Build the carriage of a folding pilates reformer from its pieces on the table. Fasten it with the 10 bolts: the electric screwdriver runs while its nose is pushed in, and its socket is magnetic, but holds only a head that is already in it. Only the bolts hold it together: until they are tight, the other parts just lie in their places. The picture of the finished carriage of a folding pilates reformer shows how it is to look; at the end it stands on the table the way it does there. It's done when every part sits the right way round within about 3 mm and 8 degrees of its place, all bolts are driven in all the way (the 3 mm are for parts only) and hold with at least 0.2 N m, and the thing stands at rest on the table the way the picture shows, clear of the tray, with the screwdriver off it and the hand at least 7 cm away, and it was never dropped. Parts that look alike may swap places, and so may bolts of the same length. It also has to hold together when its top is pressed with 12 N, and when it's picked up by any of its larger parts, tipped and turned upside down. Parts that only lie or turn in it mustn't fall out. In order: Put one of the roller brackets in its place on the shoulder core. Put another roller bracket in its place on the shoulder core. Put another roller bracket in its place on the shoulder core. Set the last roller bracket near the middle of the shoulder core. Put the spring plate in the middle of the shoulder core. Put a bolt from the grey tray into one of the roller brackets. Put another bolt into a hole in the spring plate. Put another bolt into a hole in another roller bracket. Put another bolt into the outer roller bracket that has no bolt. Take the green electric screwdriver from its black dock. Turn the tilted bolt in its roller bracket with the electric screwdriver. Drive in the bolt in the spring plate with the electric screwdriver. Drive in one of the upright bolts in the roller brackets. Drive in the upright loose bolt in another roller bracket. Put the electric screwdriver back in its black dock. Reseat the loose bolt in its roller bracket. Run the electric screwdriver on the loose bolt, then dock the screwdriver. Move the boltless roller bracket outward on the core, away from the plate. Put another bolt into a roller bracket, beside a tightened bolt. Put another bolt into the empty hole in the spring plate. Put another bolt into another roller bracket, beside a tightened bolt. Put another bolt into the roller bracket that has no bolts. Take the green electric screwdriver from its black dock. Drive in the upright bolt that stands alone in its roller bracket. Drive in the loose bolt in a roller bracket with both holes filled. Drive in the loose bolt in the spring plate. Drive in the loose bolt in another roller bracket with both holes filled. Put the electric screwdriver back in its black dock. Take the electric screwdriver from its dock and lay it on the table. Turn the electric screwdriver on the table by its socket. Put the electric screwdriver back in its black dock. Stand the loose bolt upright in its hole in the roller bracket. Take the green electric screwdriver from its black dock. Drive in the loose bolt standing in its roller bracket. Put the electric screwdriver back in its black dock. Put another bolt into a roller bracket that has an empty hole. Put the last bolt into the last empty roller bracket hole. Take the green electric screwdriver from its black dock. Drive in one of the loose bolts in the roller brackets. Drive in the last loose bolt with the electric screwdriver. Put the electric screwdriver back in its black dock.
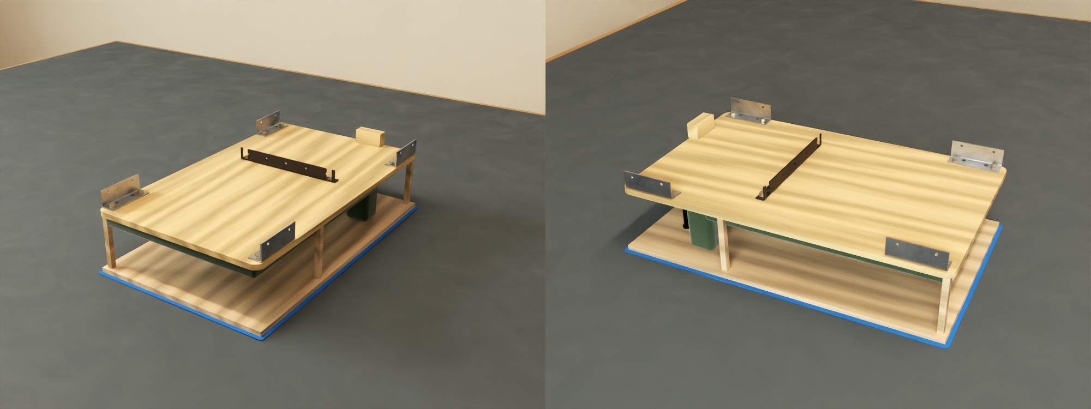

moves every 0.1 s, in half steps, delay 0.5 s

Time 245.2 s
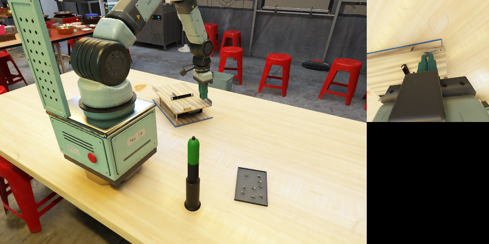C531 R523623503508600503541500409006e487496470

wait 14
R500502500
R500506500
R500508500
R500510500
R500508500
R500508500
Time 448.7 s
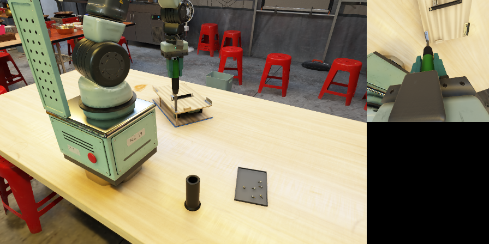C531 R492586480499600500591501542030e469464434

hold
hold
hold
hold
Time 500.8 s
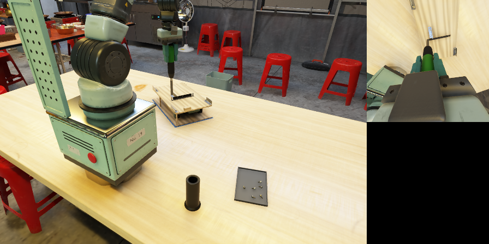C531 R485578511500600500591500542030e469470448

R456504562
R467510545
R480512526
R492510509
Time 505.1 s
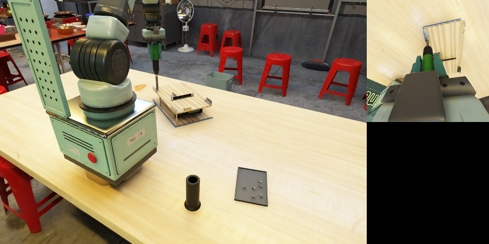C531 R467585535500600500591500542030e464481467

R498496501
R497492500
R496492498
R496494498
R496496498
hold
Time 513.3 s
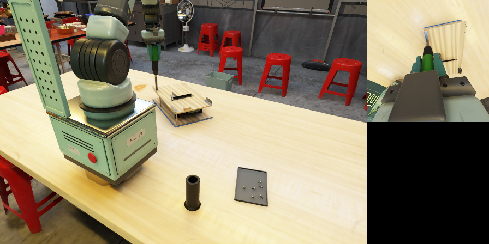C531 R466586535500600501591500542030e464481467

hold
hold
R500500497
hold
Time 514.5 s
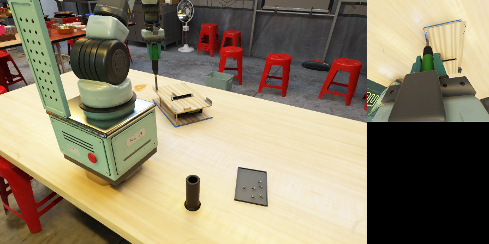C531 R466585535499600501591500542030e464481466

hold
hold
hold
hold
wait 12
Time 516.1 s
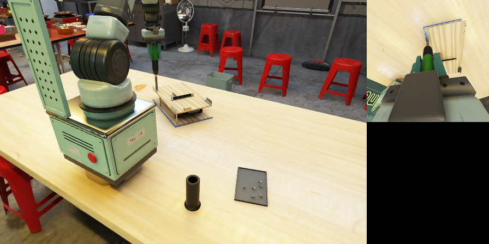C531 R466585535500600500591500542030e464481467

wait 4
R498500501499500498500
R498500504
R498500507496500498500
R499500508493500498500
R498500510492500497500
R496500511492500497500
R493500514492500497500
R495500515492500497500
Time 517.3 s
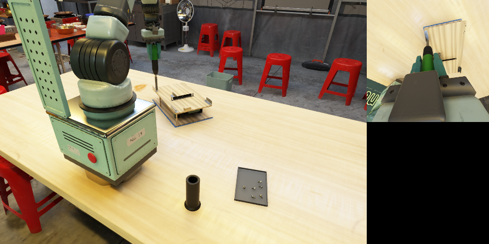C531 R466585535500600499591500542030e464482468

R496500514490500498500
R496500514490500498500
R496500511492500497500
R496500511495500497500
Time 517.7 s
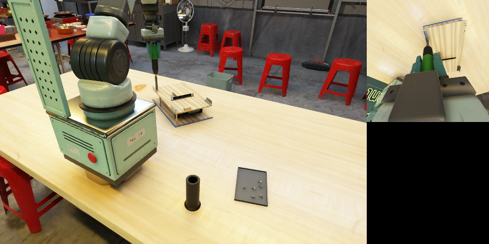C531 R465585537502600493591501542030e462485472

R497500508496500498500
R500500506497500500500
R500500503
R500502500
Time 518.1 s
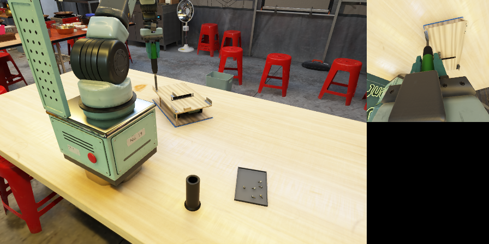C531 R464585540504599487591502541030e461490476

hold
hold
hold
hold
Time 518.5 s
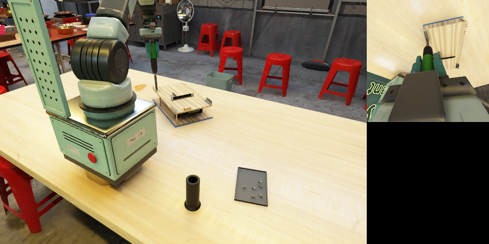C531 R464585542505599484591502542030e460492478

hold
hold
hold
hold
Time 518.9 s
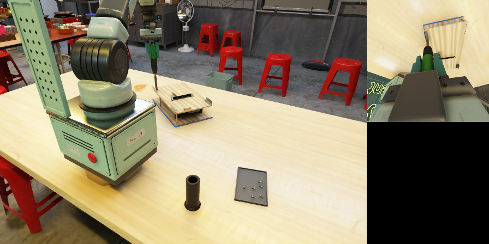C531 R464586542505599484591502542030e460492478

hold
hold
hold
hold
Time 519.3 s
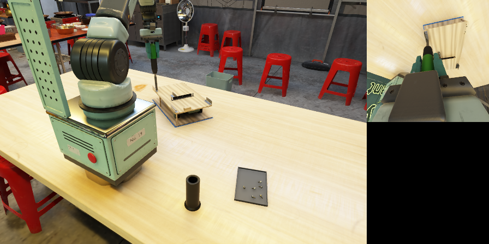C531 R464586542505599484591502542030e460492478

hold
hold
hold
hold
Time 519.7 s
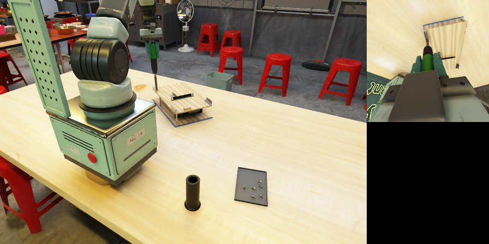C531 R464586542505599484591502542030e460492478

hold
hold
hold
hold
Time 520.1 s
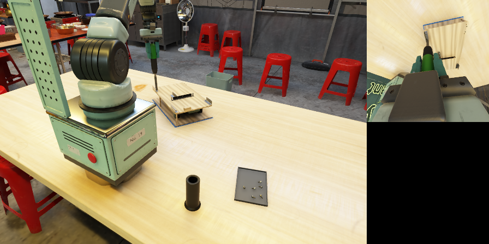C531 R464586542505599484591502542030e460492478

hold
R500502500
R500508500
R500514497
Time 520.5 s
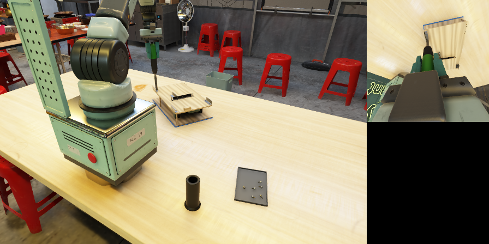C531 R464586542505599484591502542030e460492478

R500516497500500500500
R500510497
hold
hold
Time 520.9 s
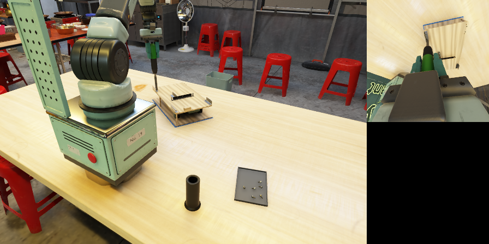C531 R464586542505599484591502542030e460492478

hold
hold
hold
hold
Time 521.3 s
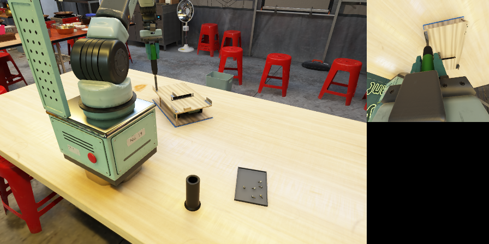C531 R464587542505598484591502542030e460492478

hold
hold
R502510499
hold
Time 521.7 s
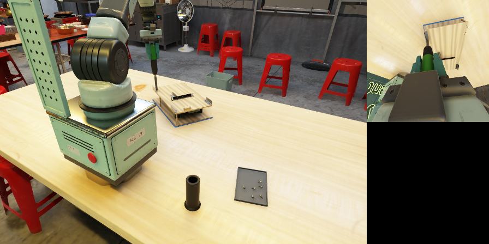C531 R464587542505598483591502542030e461493478

hold
hold
R499508498
R500508497
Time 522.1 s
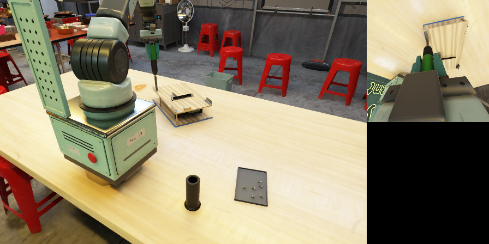C531 R464587542505598483591502542030e460492478

hold
R503508495503500500500
R502508493504500502500
R504508489507500502500
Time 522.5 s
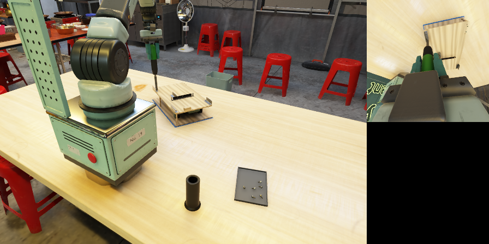C531 R464587542505598483591502542030e461493478

R504508489507500502500
R504506489507500502500
R504508489507500502500
R504508486510500502500
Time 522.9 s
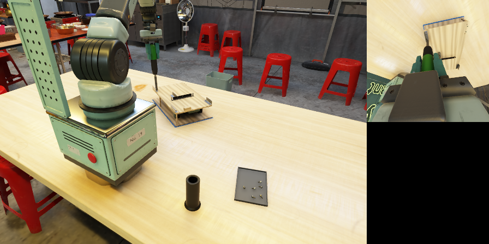C531 R464587541505599485591502542030e461491477

R504506486510500502500
R505508488508500503500
R504508489508500503500
R504508489507500502500
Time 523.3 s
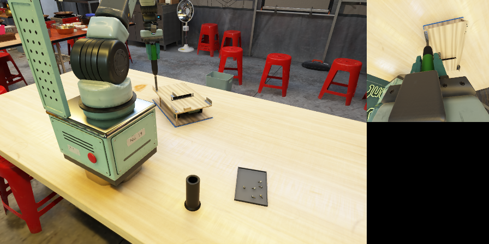C531 R465587539503599489591501542030e462488474

R502506490506500500500
R502506493504500502500
R502508496
R500508497503500500500
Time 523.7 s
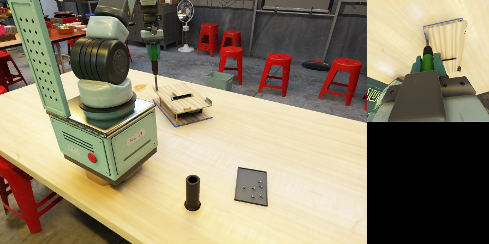C531 R466586537501600495591501541030e464484470

R500508497
hold
hold
R500510500
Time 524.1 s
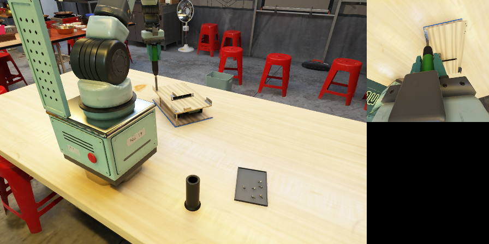C531 R466586535500600499591500541030e464482468

hold
R500508500
hold
hold
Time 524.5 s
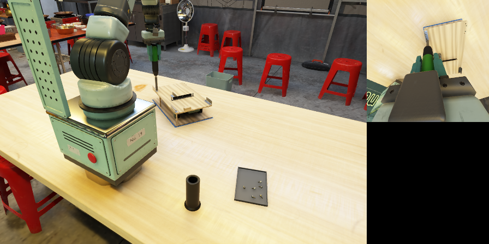C531 R466586535500600500591500541030e464482467

hold
hold
hold
hold
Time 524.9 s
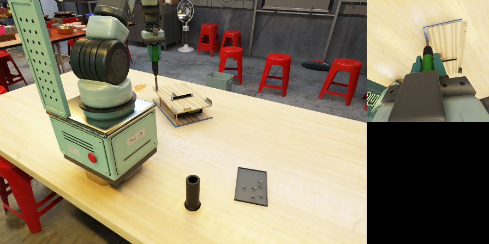C531 R466586535500600500591500541030e464482467

hold
hold
hold
hold
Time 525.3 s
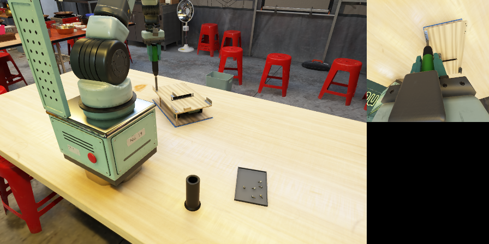C531 R466586535500600500591500541030e464482467

hold
hold
hold
hold
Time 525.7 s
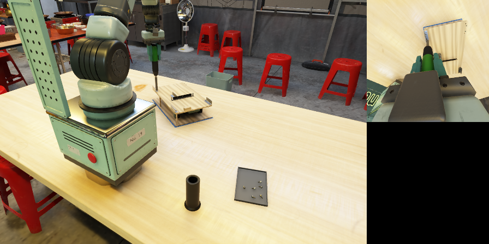C531 R466586535500600500591500541030e464482467

hold
hold
hold
hold
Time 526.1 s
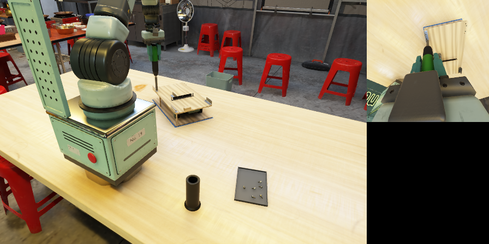C531 R466586535500600500591500541030e464482467

hold
hold
hold
hold
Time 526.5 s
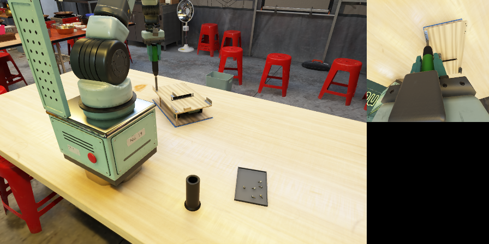C531 R466586535500600500591500541030e464482467

hold
hold
hold
hold
hold
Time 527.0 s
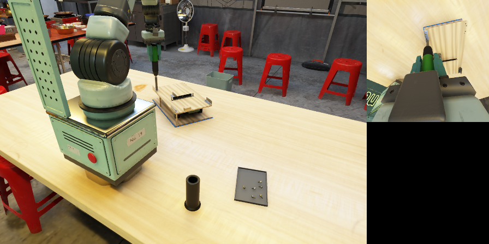C531 R466586535500600500591500541030e464482467

hold
hold
hold
hold
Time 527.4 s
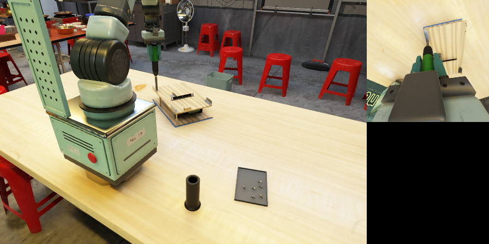C531 R466586535500600500591500541030e464482467

hold
hold
hold
hold
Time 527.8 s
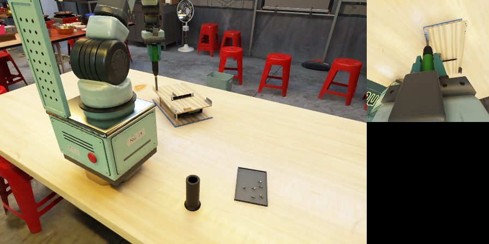C531 R466586535500600500591500541030e464482467

hold
hold
hold
hold
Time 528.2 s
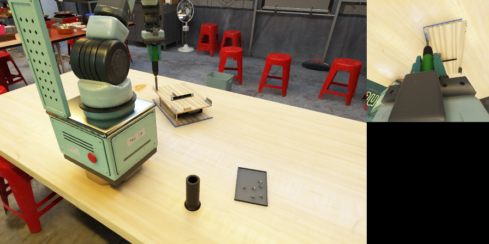C531 R466586535500600500591500541030e464482467

hold
hold
hold
hold
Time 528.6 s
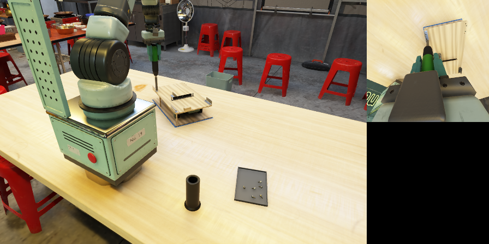C531 R466586535500600500591500541030e464482467

hold
hold
hold
hold
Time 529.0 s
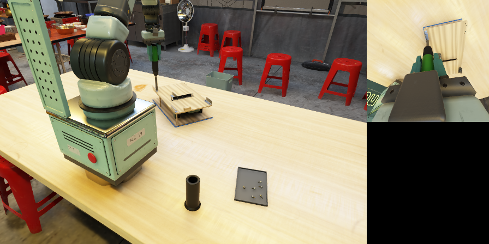C531 R466586535500600500591500541030e464482467

hold
hold
hold
hold
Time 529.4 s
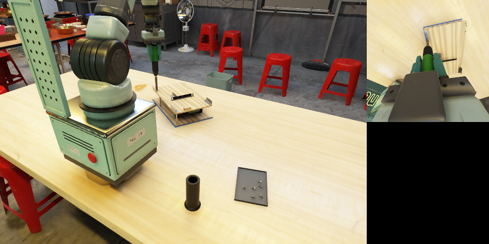C531 R466586535500600500591500541030e464482467

hold
hold
hold
hold
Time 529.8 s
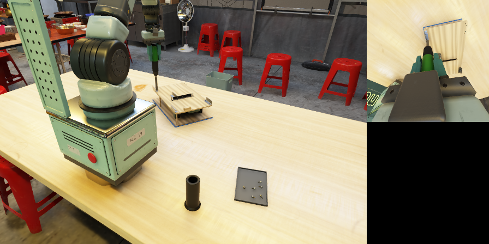C531 R466586535500600500591500541030e464482467

hold
hold
hold
hold
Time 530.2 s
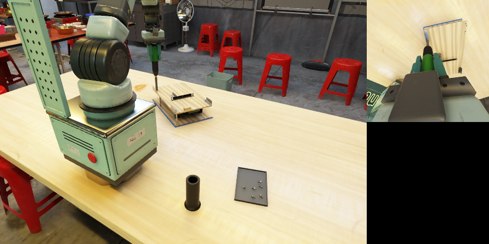C531 R466586535500600500591500541030e464482467

hold
hold
hold
hold
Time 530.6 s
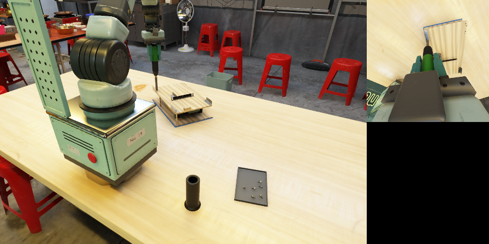C531 R466586535500600500591500541030e464482467

hold
hold
hold
hold
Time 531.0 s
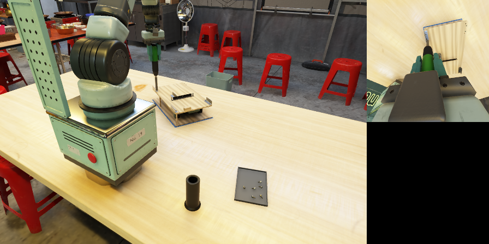C531 R466586535500600500591500541030e464482467

hold
hold
hold
hold
